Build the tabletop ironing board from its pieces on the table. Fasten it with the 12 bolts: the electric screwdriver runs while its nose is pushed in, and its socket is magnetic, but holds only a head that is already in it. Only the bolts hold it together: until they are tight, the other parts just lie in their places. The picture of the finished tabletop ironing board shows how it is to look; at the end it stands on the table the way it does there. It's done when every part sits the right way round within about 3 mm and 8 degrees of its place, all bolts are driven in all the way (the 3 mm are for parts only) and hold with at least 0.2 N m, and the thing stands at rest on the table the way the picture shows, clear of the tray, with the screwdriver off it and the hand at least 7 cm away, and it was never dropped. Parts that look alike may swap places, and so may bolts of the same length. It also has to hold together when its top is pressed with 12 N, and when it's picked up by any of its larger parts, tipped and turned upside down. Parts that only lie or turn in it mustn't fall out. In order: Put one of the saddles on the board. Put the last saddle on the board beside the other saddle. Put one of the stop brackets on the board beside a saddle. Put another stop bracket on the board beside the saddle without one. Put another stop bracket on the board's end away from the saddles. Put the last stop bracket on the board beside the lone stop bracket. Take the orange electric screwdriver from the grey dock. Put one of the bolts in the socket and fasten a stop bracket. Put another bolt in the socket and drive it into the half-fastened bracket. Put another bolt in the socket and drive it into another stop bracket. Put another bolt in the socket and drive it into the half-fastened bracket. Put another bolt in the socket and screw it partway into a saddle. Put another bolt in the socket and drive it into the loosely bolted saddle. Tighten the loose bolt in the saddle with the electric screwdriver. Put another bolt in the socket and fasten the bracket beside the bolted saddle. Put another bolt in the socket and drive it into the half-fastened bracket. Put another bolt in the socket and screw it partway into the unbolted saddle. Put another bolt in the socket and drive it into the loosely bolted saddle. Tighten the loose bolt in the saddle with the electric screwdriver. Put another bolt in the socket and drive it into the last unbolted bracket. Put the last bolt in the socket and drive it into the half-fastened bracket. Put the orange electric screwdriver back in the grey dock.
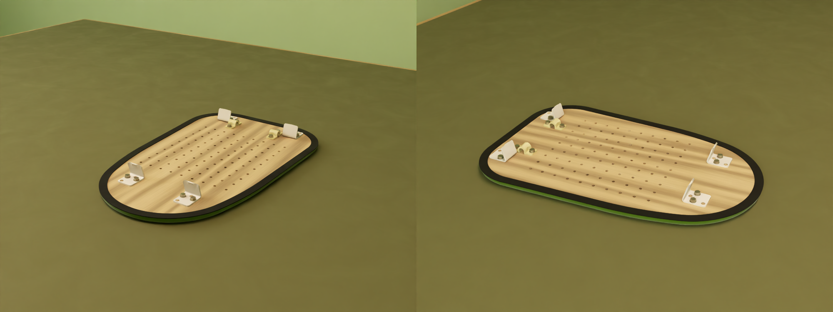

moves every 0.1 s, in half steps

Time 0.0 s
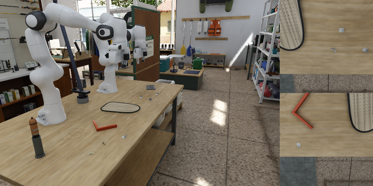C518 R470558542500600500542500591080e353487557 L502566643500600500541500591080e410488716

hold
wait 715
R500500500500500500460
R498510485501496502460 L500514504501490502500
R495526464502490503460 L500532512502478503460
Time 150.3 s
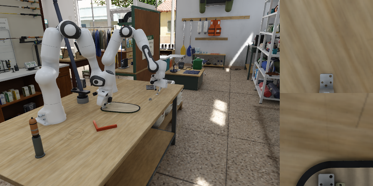C518 R426645600475596509530499595020e386498569 L540642685480597484433499575033e475506713

R500504500
R500504500
hold
R500502500
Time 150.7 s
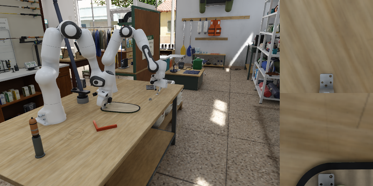C518 R425646600475596509530499595020e387498569 L540642685480597484433499575033e475506713

hold
R500502500
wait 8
R500500500
R500498500
R500496500
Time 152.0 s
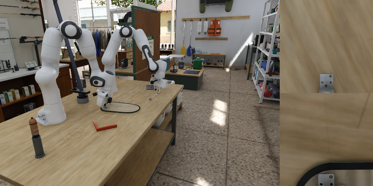C518 R425646600475596509530499596020e387498569 L540642685480597484433499575033e475506713

R502494499
hold
R502500499
R502504499
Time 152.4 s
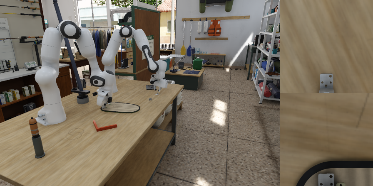C518 R426645600475596509530499595020e386498569 L540642685480597484433499575033e475506713

hold
R501502502
R500504500
hold
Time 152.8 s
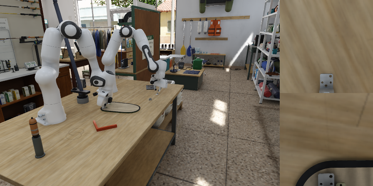C518 R426646600475596509530499595021e387498569 L540642685480597484433499575033e475506713

hold
hold
hold
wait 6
R500502500500500500508
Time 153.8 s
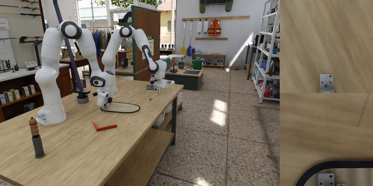C518 R426646600475596509530498595020e387498569 L540642685480597484433499575033e475506713

hold
hold
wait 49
L500502500
L497512499499500498500
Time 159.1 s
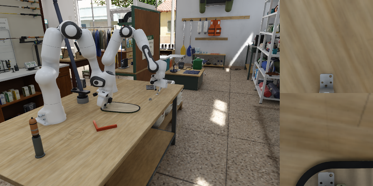C518 R426647600475596509530498595028e387498569 L540643685480597484433499575033e475506713

L497522499
L497524499
L500518500
L500512500
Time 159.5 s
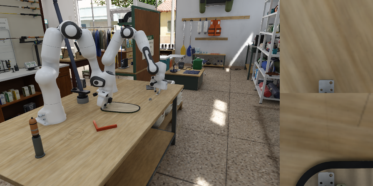C518 R426647600475596509530498596028e387498569 L540647685481597483433500575033e478508713

L500510500
hold
hold
L501498502500500500497
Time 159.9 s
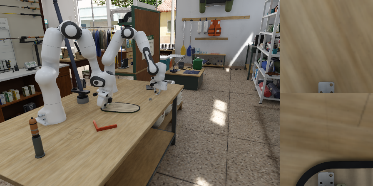C518 R426647600475596509530498595028e387498569 L540648685481597483433500575033e478509713

L501500502500500500508
L500500500
L500500500500500500497
hold
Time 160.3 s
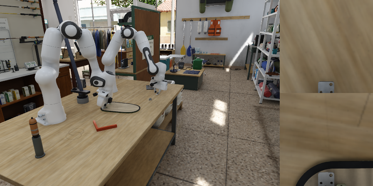C518 R426647600475596509530498595028e387498569 L540648686481597483433500575027e478509713

hold
L500500500500500500497
hold
L500500500500500500497
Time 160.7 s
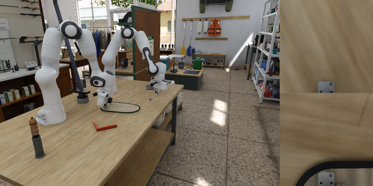C518 R426647600475596509530498595028e387498569 L540648686481597483433500575024e478509713

hold
L500500500500500500497
hold
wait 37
R500488500 L500488500
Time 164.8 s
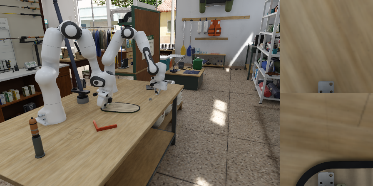C518 R426647600475596509530498595028e387498569 L540648686481597483433500575020e478509713

R500466500 L499466498500502500500
R506446487501504502527 L495450491500512500500
R514438460500510504500 L484450479500530500500
R521440432500518504500 L471462466500548500500
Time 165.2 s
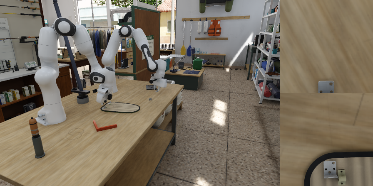C518 R427639598475596510532498595038e378493566 L539641684480597485438500579020e472504713

R525450416501524506500 L467476459500558500500
R526460404502526508500 L463488457501562502500
R524462398504526507500 L464490458500564500500
R520462398503526505500 L464490454500564500500
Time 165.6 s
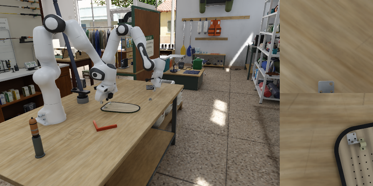C518 R432627577473595517549498587055e369490560 L531636674475597496484500599020e468501709

R517462398501528506500 L467492455500562500500
R513462398501528506500 L467492455501562502500
R508462398503528505500 L468492456500562500500
R502464400503528505500 L467492455500562500500
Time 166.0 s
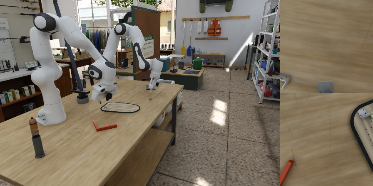C518 R435620559474594523564499577055e363488555 L525634666476597507525500597020e466500706

R496466396503528505500 L467492455500562500500
R492466394503526505500 L470492453500562500500
R487470394505526504500 L471494454500562500500
R482472397505526504500 L471496454500562500500
